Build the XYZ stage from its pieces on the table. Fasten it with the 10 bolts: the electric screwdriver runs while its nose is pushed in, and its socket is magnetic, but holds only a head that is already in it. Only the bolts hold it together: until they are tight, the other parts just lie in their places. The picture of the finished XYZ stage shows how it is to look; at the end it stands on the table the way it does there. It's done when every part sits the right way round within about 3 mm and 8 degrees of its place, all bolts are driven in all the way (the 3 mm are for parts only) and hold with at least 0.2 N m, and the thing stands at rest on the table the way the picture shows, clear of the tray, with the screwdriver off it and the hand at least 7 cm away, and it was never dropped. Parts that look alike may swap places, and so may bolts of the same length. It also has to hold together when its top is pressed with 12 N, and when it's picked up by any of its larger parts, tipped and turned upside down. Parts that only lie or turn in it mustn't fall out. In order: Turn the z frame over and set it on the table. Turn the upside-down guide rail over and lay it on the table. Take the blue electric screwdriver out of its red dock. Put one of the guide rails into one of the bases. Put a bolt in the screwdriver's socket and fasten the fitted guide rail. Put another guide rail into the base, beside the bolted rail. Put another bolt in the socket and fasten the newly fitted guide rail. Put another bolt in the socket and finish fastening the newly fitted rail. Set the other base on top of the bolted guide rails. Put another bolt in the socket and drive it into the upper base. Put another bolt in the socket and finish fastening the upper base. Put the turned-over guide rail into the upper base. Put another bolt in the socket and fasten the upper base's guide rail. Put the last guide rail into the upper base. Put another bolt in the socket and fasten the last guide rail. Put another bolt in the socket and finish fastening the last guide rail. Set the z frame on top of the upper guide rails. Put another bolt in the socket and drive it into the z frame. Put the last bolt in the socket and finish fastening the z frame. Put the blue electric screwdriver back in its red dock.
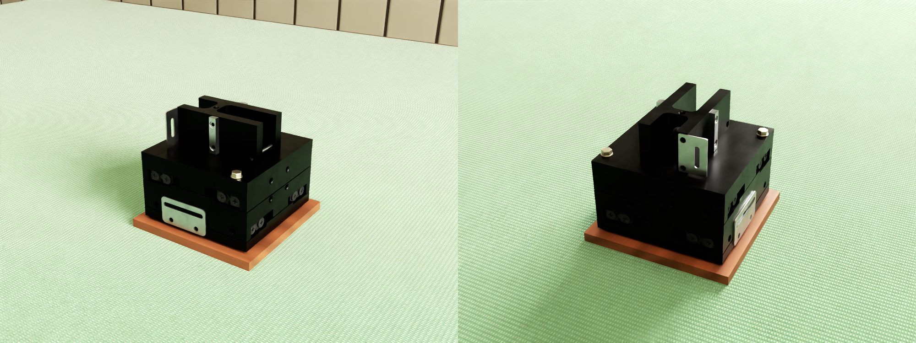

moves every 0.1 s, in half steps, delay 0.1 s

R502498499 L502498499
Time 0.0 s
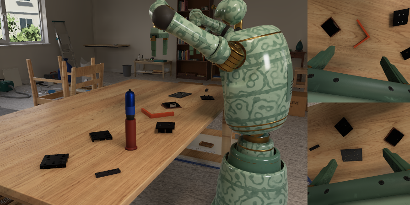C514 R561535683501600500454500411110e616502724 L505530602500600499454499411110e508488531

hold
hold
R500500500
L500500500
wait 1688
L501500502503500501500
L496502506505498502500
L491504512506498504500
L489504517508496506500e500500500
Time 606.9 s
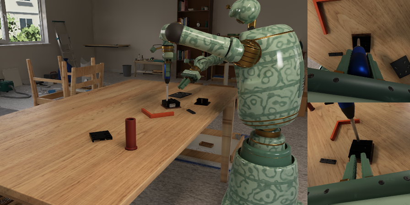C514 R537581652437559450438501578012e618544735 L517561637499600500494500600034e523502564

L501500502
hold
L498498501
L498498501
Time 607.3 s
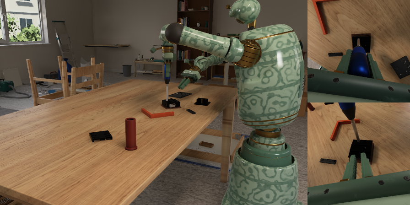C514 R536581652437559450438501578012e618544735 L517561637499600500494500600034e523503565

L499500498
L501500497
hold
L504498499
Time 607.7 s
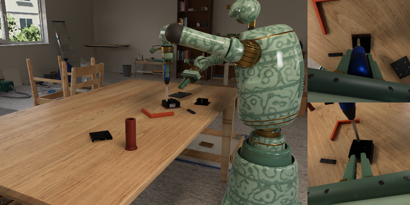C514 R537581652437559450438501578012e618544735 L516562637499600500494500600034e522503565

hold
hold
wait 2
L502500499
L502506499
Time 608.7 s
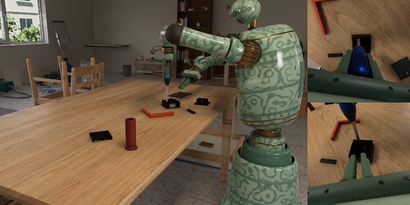C514 R537581652437559450438501578012e618544735 L517563637499600500494500600034e522503565

hold
L500514500
L500516500
hold
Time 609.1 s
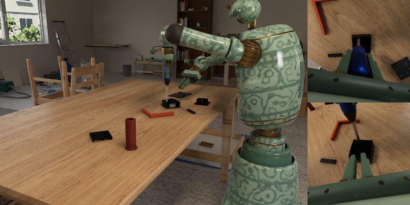C514 R537581652437559450438501578012e618544735 L517563637499600500494500600034e522504565

hold
hold
L500516500
hold
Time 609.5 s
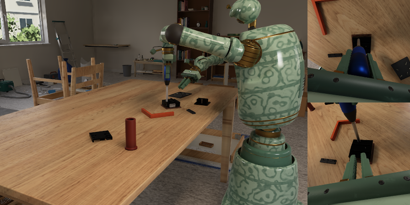C514 R537581652437559450438501578012e618544735 L517563637499600500494500600034e522504565

hold
hold
L500516500
hold
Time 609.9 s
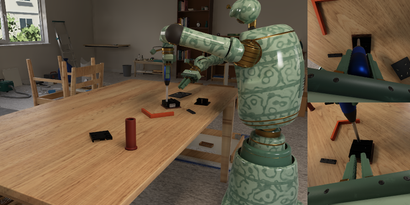C514 R537581652437559450438501578012e618544735 L517564637499600500494500600034e522504565

hold
L500516500
hold
hold
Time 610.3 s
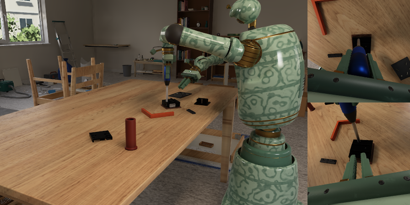C514 R537581652437559450438501578012e618544735 L517564637499600500494500600034e522504565

L500516500
hold
L500516500
hold
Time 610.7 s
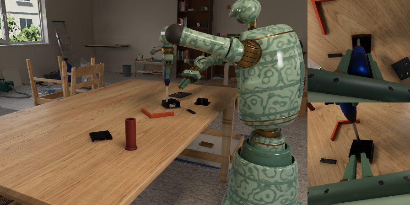C514 R537581652437559450438501578012e618544735 L517564637499600500494500600034e522504565

L500516500
hold
L500516500
hold
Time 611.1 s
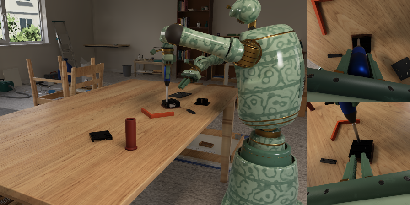C514 R537581652437559450438501578012e618544735 L517564637499600500494500600034e522504565

L500518500
hold
L500516500
hold
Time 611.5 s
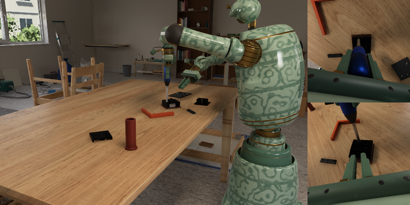C514 R537581652437559450438501578012e618544735 L517564637499600500494500600034e522504565

hold
L500516500
hold
L500516500
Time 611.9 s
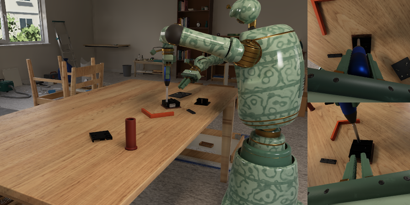C514 R537581652437559450438501578012e618544735 L517564637499600500494500600034e522504565

hold
L500518500
hold
hold
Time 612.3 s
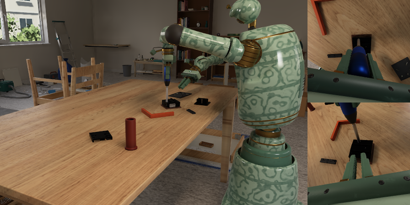C514 R537581652437559450438501578012e618544735 L517564637499600500494500600034e522504565

L500516500
hold
hold
L500516500
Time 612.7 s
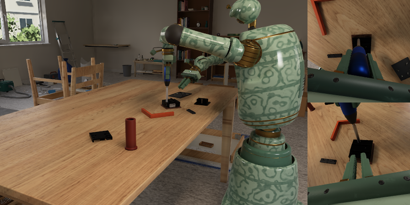C514 R537581652437559450438501578012e618544735 L517565637499600500494500600034e522504565

L500518500
hold
hold
hold
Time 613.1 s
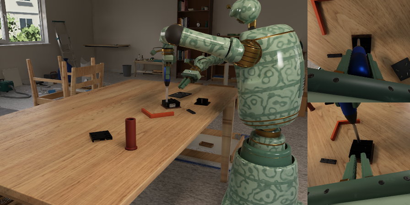C514 R537581652437559450438501578012e618544735 L517565637499600500493500600034e522504565

hold
hold
hold
Le490540495
hold
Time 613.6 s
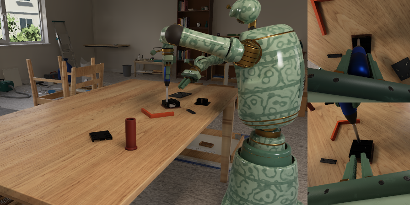C514 R537581652437559450438501578012e618544735 L517565637499600500494500600034e522504565

hold
hold
hold
hold
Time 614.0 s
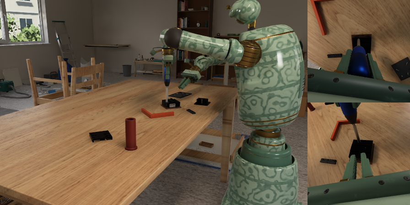C514 R537581652437559450438501578012e618544735 L517565637499600500494500600034e521508565

hold
hold
hold
hold
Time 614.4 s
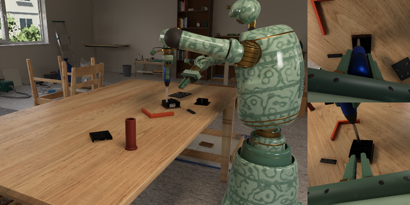C514 R537581652437559450438501579012e618544735 L517565637499600500494500600034e521508565

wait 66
R495504498
R486512490
R476522481
R469530473
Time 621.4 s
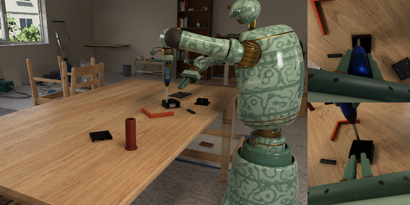C514 R536582651437559450438501578012e616545734 L517565637499600500494500600034e521508565

R467534471
R471534476
R477530483
R480528486
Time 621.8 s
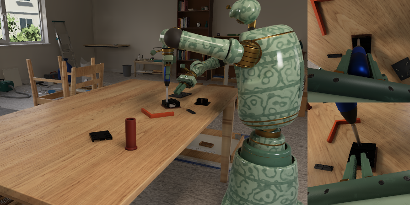C514 R529588645437559449438501578012e610550728 L517565637499600500494500600034e521508565

R485524488
R489518493
R495512498e498500494 L502516499
R498508501 L502514499
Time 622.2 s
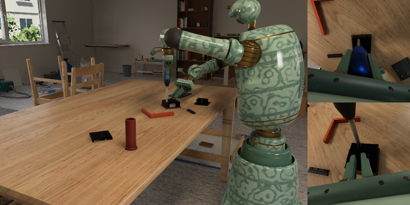C514 R526593643437559450438501578012e608554725 L517565637499600500494500600034e521508565

L500510500
L500504500
L500494500
L500482500
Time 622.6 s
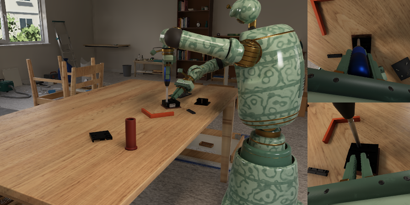C514 R526594643437559449438501578012e608553725 L517564637499600500494500600034e521508564

L501470502
L499456503501500497500
L498452501503500497500
L497454499507500491500
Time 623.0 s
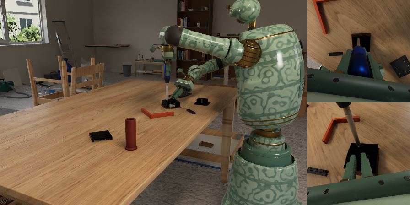C514 R526594643437559450438501578012e608553725 L517559637500600501494499600034e522505564

R502504499 L492462496512500485500
R503500501 L488468496516500479500
R506492504 L486474496519500476500
R510484509 L484476497521500476500
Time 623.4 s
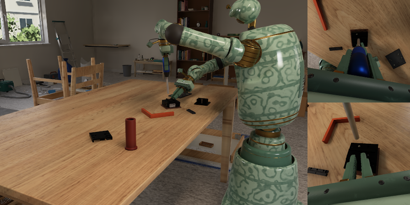C514 R526594643437559450438501578012e608553725 L515551636510599509493492599034e522504561

R517474511 L483478495522500473500
R522468515 L484476497522500473500
R528460520 L486478496520500474500
R532452525499500498500 L489480498518500479500
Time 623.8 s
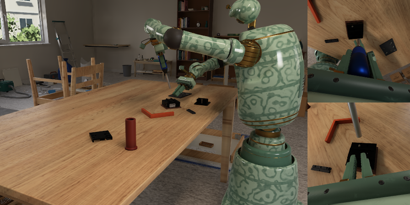C514 R529589646437559450438501579012e610550728 L512547636528593524491478597034e521508556

R531454529495506493503 L493484498514500485500
R530462536490514482500 L495488498507500491500
R527476546480526469495e529472524 L497492499504500494500
R519488555472540457500
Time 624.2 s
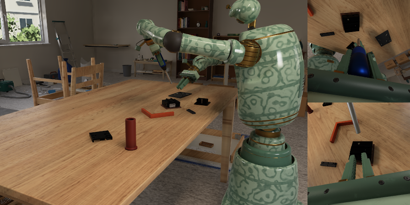C514 R535580652438561451442507581015e617544734 L509543635539586533488470595034e520511555

R512500559469550447500
R507508563467558444500
R508510565467564444500
R511512566469568443500e511488507
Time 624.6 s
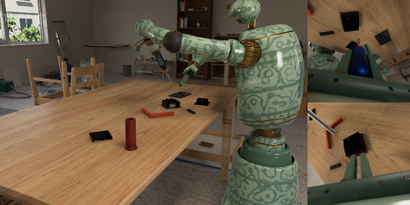C514 R538579664446572457481540590010e621541737 L509543635540585533487469594034e520511555

R512510566472570444503
R512508566475574447503
R511510566478576449503
R510510564481578452496
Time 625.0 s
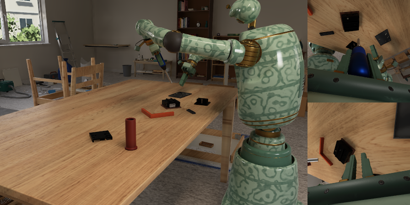C514 R540582678457583465544553573013e624539738 L509543635540585533487469594034e520511555

R510508564482580455500
R511508566487582456500
R511508568489584457500
R511508566492584460500
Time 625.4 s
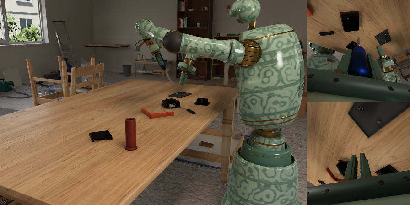C514 R542584692469592475589537526008e623538739 L509543635540585533487469594034e520511555

R509508569496586463500e489482500
R509508569499588466500
R511506568502588470500
R511506566505588471500
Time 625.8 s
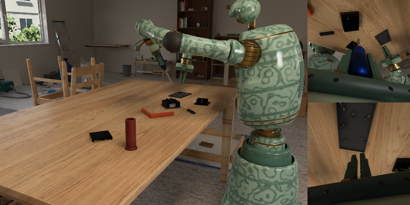C514 R544585706483598486593511465008e622535738 L509543635540585533487469594034e520511555

R511512562508584474500
R508518554510574480500
R506522540508556487500
R503526527506538492500
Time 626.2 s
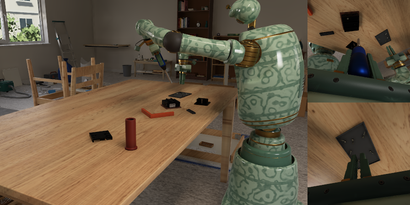C514 R546588719496600496558499419008e619534737 L509543635540585533487469594034e520511555

R501524515504520494500
R499518504
R500510500
R502504499
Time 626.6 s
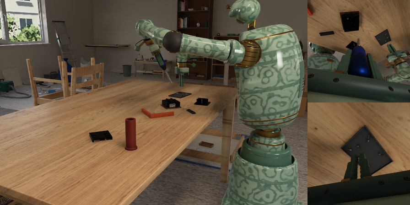C514 R546593723501600499542499409008e617535736 L509543635540585533487469594034e520511555

R502500499
hold
hold
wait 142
R502502499
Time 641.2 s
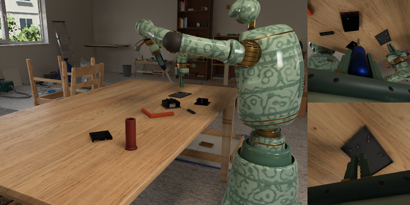C514 R546594723501600499542499409008e617536736 L509543635540585533487469594034e520511555

R502508499
R502516499
R499522498
R499526498
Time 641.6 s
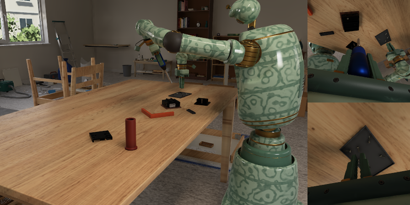C514 R546596723501600499542499409008e617537736 L509543635540585533487469594034e520511555

R502526499
R502526499
R501526497
R501522497
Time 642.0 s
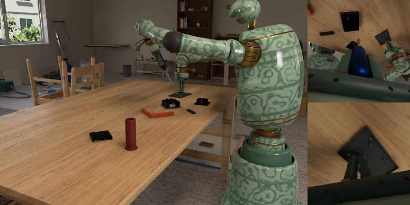C514 R546602723501600499542499409008e617540735 L509543635540585533487469594034e520511555

R502518499
R502510499
R502504499
hold
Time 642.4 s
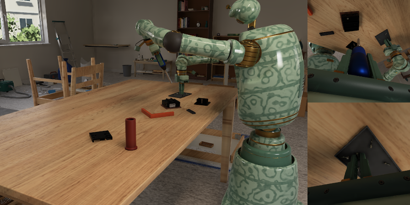C514 R546605723501600499542499409008e617542735 L509543635540585533487469594034e520511555

R500500500500500500497
hold
hold
R502500499500500500497
hold
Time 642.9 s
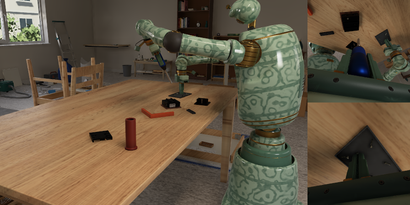C514 R546605723501600499542499409002e616542735 L509543635540585533487469594034e520511555

hold
R502500499500500500505
hold
hold
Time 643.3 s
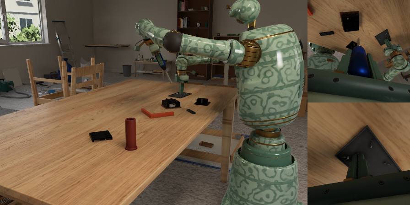C514 R546605723501600499542499409002e617542735 L509543635540585533487469594034e520511555

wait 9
R502498499
R502496499
R502486499
R502472499
R500462494499490503500
R498456484496476506500
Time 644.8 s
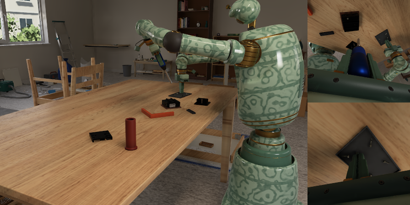C514 R546603723501600499542499409002e617541735 L509543635540585533487469594034e520511555

R494458470495458510500
R491464457495440515500
R490470446494424519500
R492476441493416524500
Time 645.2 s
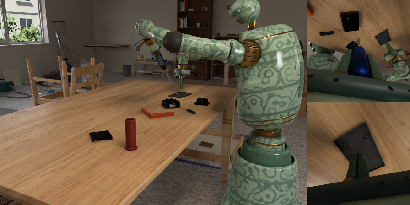C514 R545595717495600496566500425002e618537736 L509543635540585533487469594034e520511555

R491480438495412527500
R489482434498410530500
R488480436503412533500
R490478436506412534500
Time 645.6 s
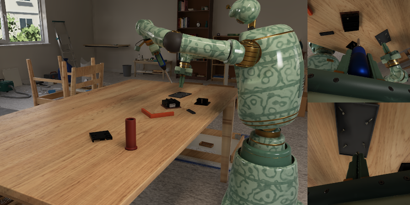C514 R542591704482597485597515478002e620538737 L509543635540585533487469594034e520511555

R491478438509414537500
R491478438511414538500
R491480438515416542500e504498501
R492480435515418543500
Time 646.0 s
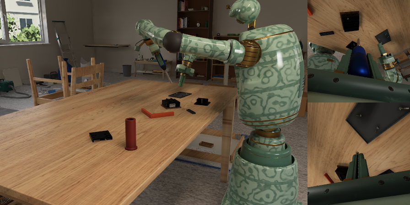C514 R540586691469592475584538539002e621538738 L509543635540585533487469594034e520511555

R492480435518420546500
R491480438521422548500
R490478440524424551500
R490476440527426552500
